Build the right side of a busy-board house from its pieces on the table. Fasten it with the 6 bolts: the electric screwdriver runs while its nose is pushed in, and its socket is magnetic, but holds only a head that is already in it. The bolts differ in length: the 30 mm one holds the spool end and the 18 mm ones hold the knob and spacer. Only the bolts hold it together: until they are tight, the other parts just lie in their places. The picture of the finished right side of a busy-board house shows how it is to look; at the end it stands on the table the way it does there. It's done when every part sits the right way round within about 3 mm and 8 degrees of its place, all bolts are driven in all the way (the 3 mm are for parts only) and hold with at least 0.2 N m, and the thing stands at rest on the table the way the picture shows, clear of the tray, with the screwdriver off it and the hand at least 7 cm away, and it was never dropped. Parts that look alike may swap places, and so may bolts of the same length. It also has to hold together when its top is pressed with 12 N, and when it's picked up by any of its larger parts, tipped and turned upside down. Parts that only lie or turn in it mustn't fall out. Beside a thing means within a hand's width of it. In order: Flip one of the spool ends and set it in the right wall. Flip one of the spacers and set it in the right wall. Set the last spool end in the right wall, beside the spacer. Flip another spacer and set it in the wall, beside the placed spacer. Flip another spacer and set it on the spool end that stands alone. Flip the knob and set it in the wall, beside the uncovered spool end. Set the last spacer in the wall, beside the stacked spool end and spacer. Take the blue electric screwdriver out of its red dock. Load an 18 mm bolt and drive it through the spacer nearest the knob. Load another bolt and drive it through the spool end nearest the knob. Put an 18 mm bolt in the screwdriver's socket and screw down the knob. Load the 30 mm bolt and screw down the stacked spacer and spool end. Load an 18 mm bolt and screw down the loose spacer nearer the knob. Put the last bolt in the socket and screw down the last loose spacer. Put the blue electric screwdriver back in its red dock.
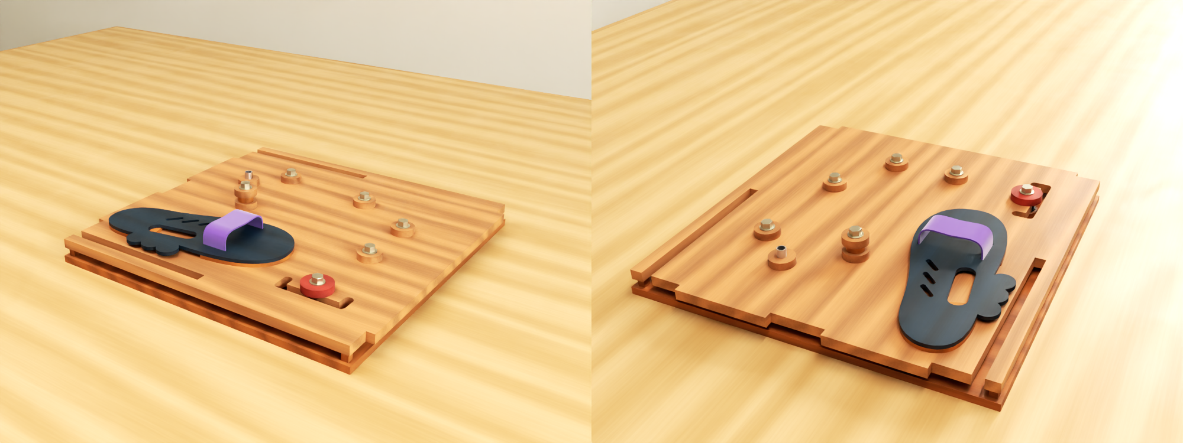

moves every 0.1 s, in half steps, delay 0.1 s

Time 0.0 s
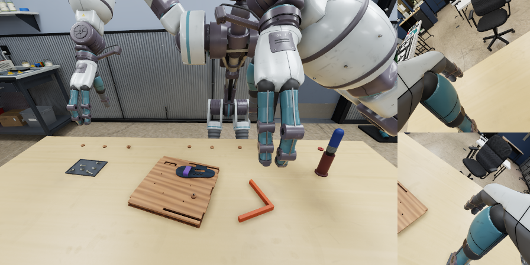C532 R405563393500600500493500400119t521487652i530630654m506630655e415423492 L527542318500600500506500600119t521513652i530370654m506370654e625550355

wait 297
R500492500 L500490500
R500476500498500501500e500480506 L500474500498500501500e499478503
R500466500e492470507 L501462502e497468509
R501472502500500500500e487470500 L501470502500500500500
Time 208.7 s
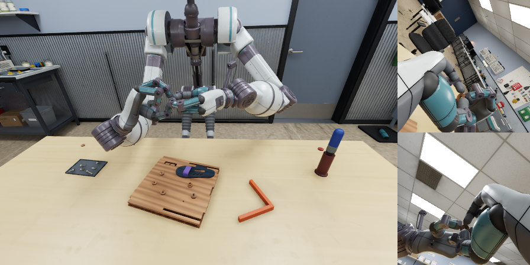C532 R478548373600501492501400500004t524541633i527575635m509555581e422608478 L477547373400500507507500600005t524461633i527427635m509445580e606589473

hold
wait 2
Lt500497499
Lt500499499i500501499
Lt500501500i500499500
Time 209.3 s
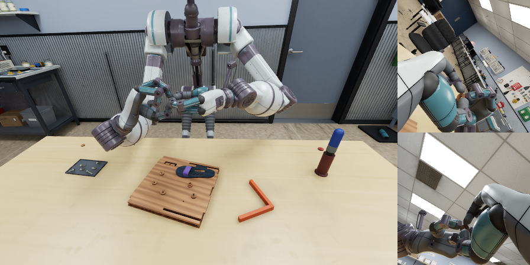C532 R478548373600501492501400500004t524541633i527575634m509555581e422608478 L477547373400500507507500600005t524461633i527427635m509445580e606589473

hold
Lt500501500i500499500
Lt500502500i500498500
Lt500503500i500497500
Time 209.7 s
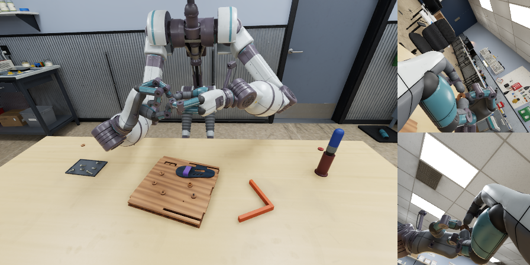C532 R478548373600501492501400500004t524541633i527575634m509555581e422608478 L477548373400500507507500600007t524462633i527425635m509445580e606589473

Lt500505500i499493500m500501505
Lt500505500i499492500m500500507
Lt500503500m500500508
Lm500500507
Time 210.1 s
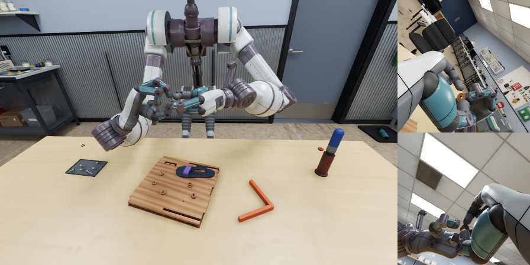C532 R478548373600501492501400500004t524541633i527575634m509555581e422608478 L477547373400500507507500600016t524467633i526417635m509445586e606589473

hold
Ri500498500 Lm499500503
hold
Rt500503499 Lm500500501
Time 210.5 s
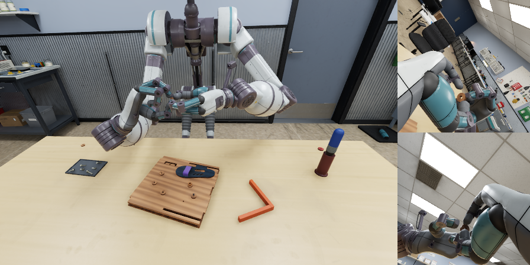C532 R478548373600501492501400500004t524541633i527575635m509555581e422608478 L477547373400500507507500600017t524468633i526416635m508446592e606589473

Rt500504499i500497499
hold
hold
hold
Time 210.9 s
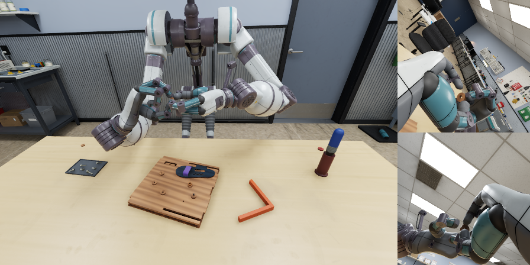C532 R478548373600501492501400500004t524542633i526576635m509555581e422608478 L477547373400500507507500600017t524468633i526416635m509446593e606589473

hold
hold
hold
Rt501503498
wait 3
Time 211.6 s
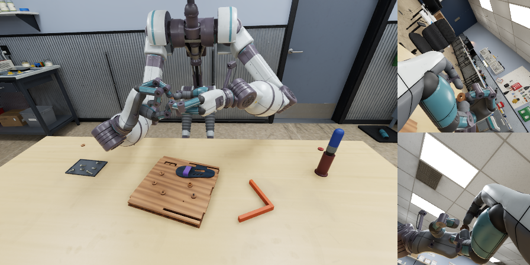C532 R478548373600501492501400500004t524541633i526576635m509555581e422608478 L477547373400500507507500600017t524468633i526416635m509446593e606589473

hold
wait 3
R488500501 L510500499
R472500502 L528500498
R470512500501500508500 L552504500498500498500t500502500i500498500
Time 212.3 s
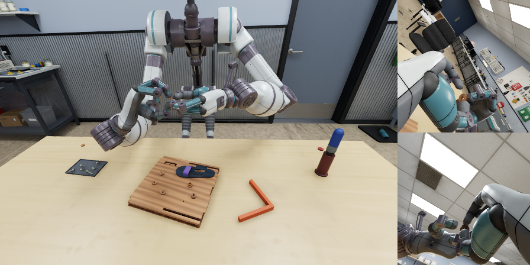C532 R475548373600501492501400500004t524541633i526576635m509555581e420608478 L479547372400500507507500600017t524468633i526416635m509446593e608588474

R482528497501500520500t500503499 L572510503498502494500
R496540496502500530500e432480497 L587518512495506488500
R508548495502500534500i501496498 L592526521491508483500
R512550495503500536500e441478492 L590532528488510479500
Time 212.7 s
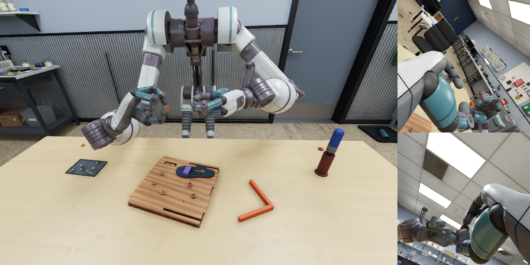C532 R474556372598520492520402498004t524541633i527575635m509555581e409605477 L497551375401509510510503599019t524469633i526414635m509446593e621582483

R514550493503500536500 L588536530488512477500
R512546493503500536500 L588536530488512477500
R514548493503500536500 L590536528488512477500
R514550495503500536500 L588536530488512477500
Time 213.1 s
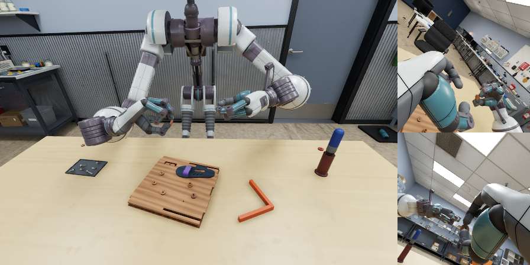C532 R476569371589545493545411496004t524541633i527575635m509555581e399600475 L517560382405527516519510598019t524469633i526414635m509446593e631578494

R514550495503500536500i500497499 L587536532490512477500
R514550493503500538500 L587536532490512475500
R515548491501500536500 L588532530488512475500e541462541
R513550491501500536500 L590534528488512477500
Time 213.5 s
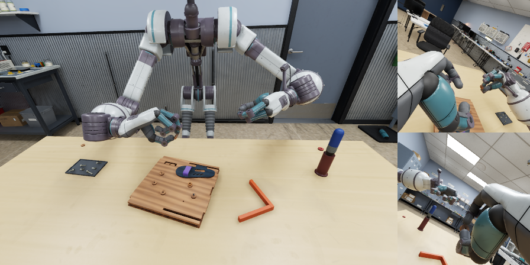C532 R479581369574567494567426495004t524541633i527575635m509555581e394595472 L536568389413545520528514595019t524469633i526414635m509446593e639572504

R516554493503500536500e478470479 L588540528490512477500
R516552493503500536500 L588542528490510477500
R514550495503500536500 L590540528488510477500
R516550495503500536500 L588538528488512475500
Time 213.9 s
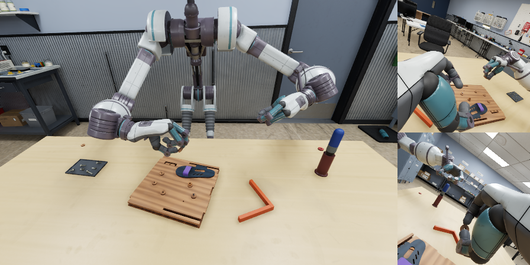C532 R481593368553585496584447494004t524541633i527575635m509555581e391589467 L556577395423560521537517591019t524469633i526414635m509446593e646565513

R516550493503500536500 L586536528490512475500e526458530
R516552493503500536500 L584538528490512475500
R516552493501500536500 L584540530490510477500
R518554495501500536500 L585540532490510477500
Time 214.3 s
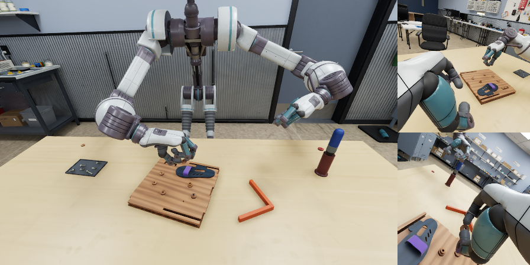C532 R484606366529596498596471494004t524541633i527575635m509555581e392583461 L575586401436574520547517587019t524469633i526414635m509446593e651557521

R518552495503500536500 L585536532488512475500
R516552495502500534500t501504499 L587538532488512475500e519464535
R516554495500500530500 L587542532490510477500
R512550497500500522500 L587542532490510477500
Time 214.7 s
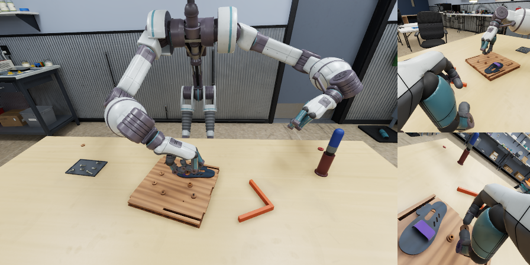C532 R486618365504600500600496493003t524541634i527575635m509555581e398579456 L594594408452586517557515581019t524469633i526414635m509446593e655550529

R506540498 L586540530490510475500
R500524500 L586538530490510475500
R500510502500500500500 L582536530490510475500
L582538530490510475500e500500532
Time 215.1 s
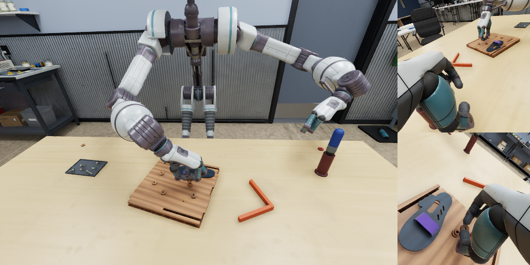C532 R486624365500600500600500493003t525541634i527575635m509555581e399580455 L614603415469594513565511576019t524469633i526414635m509446593e655551537

L584540530490512475500
L587542532488512477500
L587544532488510477500e494510534
Rt500504498 L585548532490508475500
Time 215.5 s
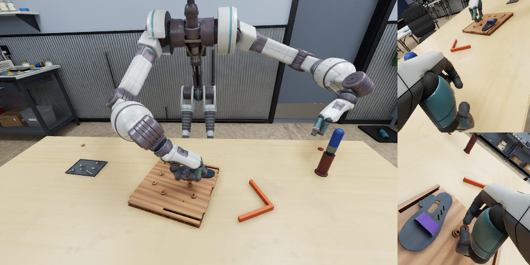C532 R487624365500600500600500493003t525541634i527575635m509555581e399580455 L633612421486599505572506569019t524469633i526414635m509446593e654553544

L579552532490508477500
L560562524493506482500
L533574510497504488500
R500500498 L514568499
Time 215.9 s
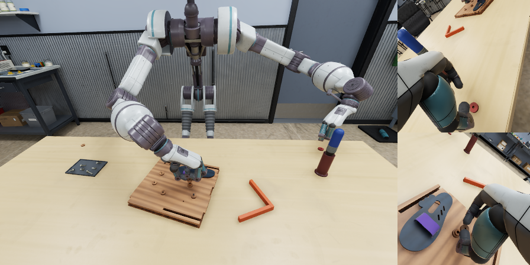C532 R487623365500600500600500493003t524541634i527575635m509555581e400580455 L646625426499600500576501565019t524469633i526414635m509446593e652557548

L502554500
L500530500
L500512502
Le502494500
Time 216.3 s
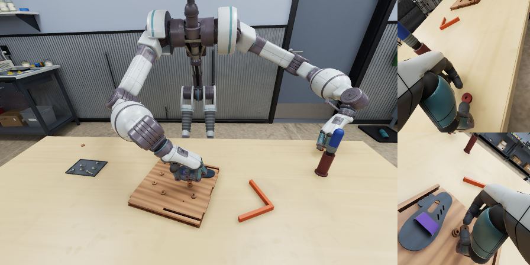C532 R487624365500600500600500493003t524541634i527575635m509555581e400580455 L647633426500600501576500565019t524469633i526414635m509446593e651559547

hold
hold
hold
hold
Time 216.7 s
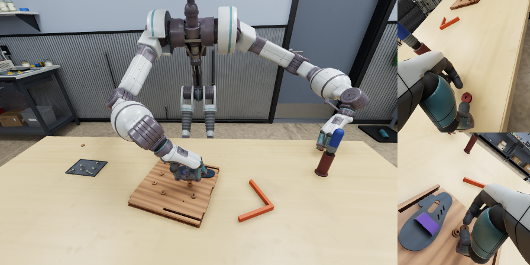C532 R487624365500600500600500493003t524541634i527575635m509555581e400580455 L647633426500600501576500565019t524469633i526414635m509446593e651559547

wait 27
R500502502t501504498
R500508504
R500512504
R500512504
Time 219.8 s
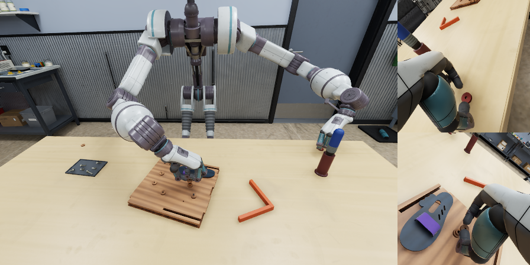C532 R487625366500600500600500493003t525541634i527575635m509555581e400581456 L647633426500600501576500565019t524469633i526414635m509446593e651559547

R500510502
R500510502
R500510502
R500510500
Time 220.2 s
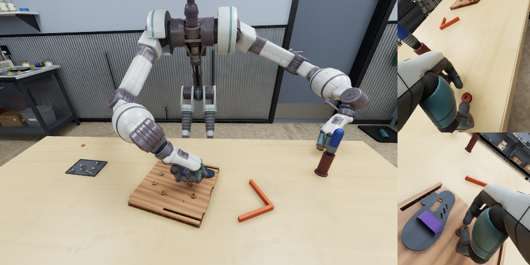C532 R487627366500600500600500493003t525541634i527575635m509555581e400582457 L647633426500600501576500565019t524469633i526414635m509446593e651559547

R500508498
R500506500
hold
R500502500
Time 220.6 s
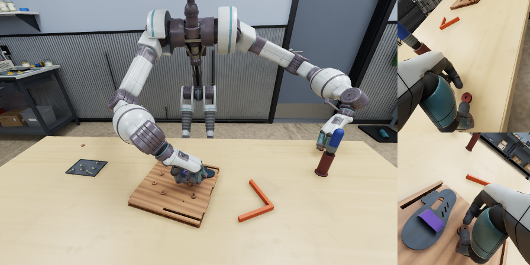C532 R487629366500600500600500493003t525541634i527575635m509555581e400582457 L647633426500600501576500565019t524469633i526414635m509446593e651559547

R500502500
R500504500
hold
R500500500
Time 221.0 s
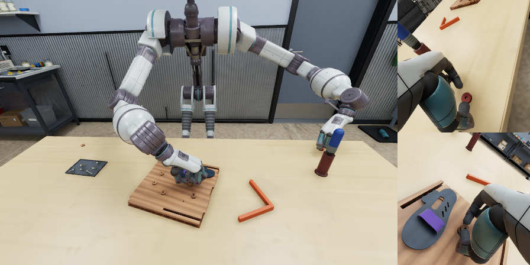C532 R487629366500600500600500493003t525542633i526575635m509555581e400582457 L647633426500600501576500565019t524469633i526414635m509446593e651559547

hold
hold
hold
hold
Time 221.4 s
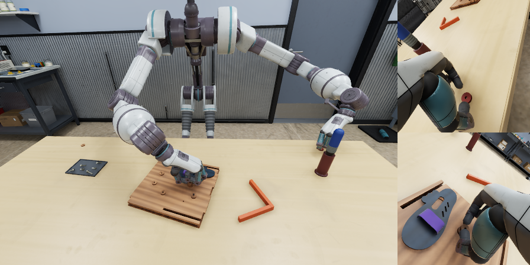C532 R487629366500600500600500493003t525542633i526575635m509555581e400582457 L647633426500600501576500565019t524469633i526414635m509446593e651559547

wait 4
Rt500502499
Rt500501500i500499500
Rt500499500i500501500
hold
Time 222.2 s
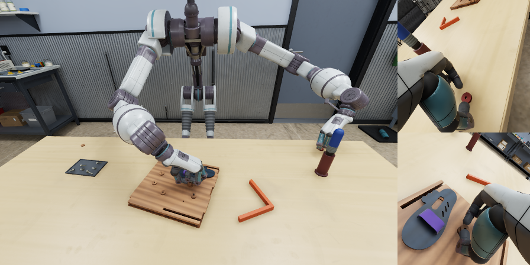C532 R487629366500600500600500493004t525541633i526575635m509555581e400582457 L647633426500600501576500565019t524469633i526414635m509446593e651559547

Rt500498500i500502500
Rt500497500i500503500m500499504
Rt500493500i499506500m500499507
Rm500499508
Rm500500507
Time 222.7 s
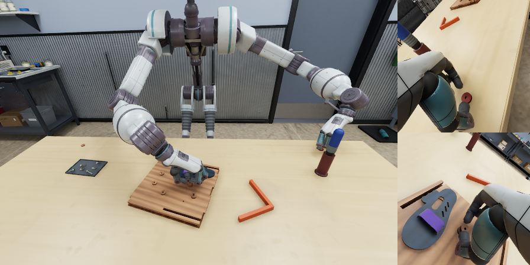C532 R487629366500600500600500493012t524535633i526582635m509554588e400582457 L647633426500600501576500565019t524469633i526414635m509446593e651559547

hold
Rm500500503
hold
Rm500500501
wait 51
Lt500498500i500502500
L500504502m500500499
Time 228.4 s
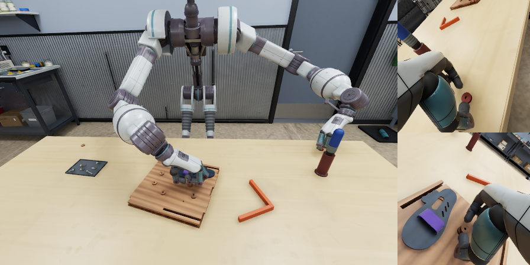C532 R487629366500600500600500493014t524534633i526582635m509554593e400582457 L647633426500600501576500565019t524469633i526414635m509446593e651559547

L498508502t500497499i500503499m500501496
L498512502t500497499i500503499
L498512502t500500501i500499500m500500502
L498510502t500501501
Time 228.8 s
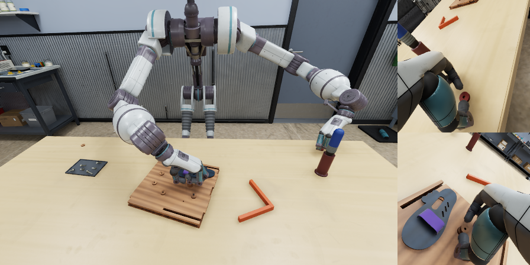C532 R487629366500600500600500493014t524534633i526582635m509554593e400582457 L646635426500600501576500565014t524466633i526417634m509446590e651560548

L498510500
L500508498
L500506500
L500502500
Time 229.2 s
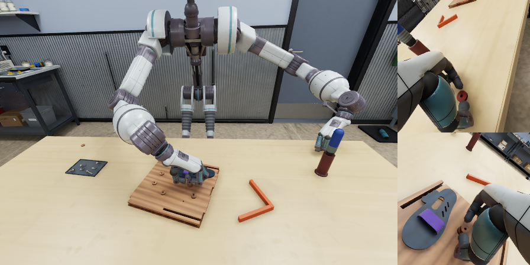C532 R487629366500600500600500493014t524534633i526582635m509554593e400582457 L646637426500600501576500565017t524467633i526415635m509446593e650560548

L500502500
L500502500
L500504500
L500504500
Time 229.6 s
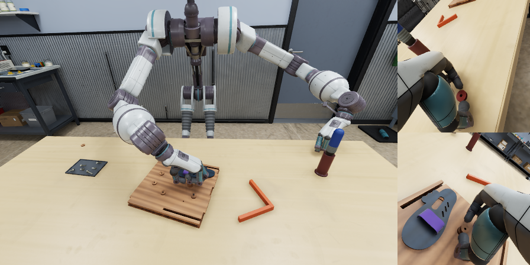C532 R487629366500600500600500493014t524534633i526582635m509554593e400582457 L646637426500600501576500565017t524467633i526416635m509446593e650561547

L500504500
L500506500i500500501
L500500500
Li499500501
Li499500501
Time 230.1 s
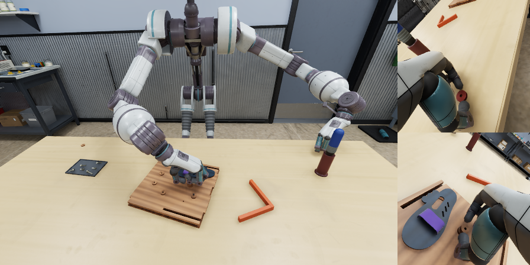C532 R487629366500600500600500493014t524534633i526582635m509554593e400582457 L646637426500600501576500565016t524468633i525416635m509446593e650561547

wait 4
Lt500497500i500504500
Lt500495500i501505500
Li501505500
Li501505500
Li500505500
